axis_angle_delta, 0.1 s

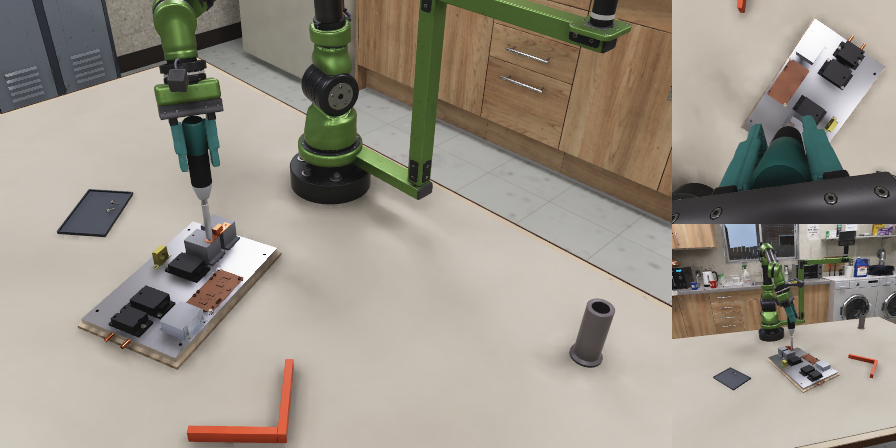R 343 77 225, 14 31 -94, 91 -41 0, 38. Camera 781 890 757, -54 -60 -59, -74 67 0

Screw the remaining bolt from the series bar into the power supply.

position: -0.1 -0.1 0.0; gripper: 0.0
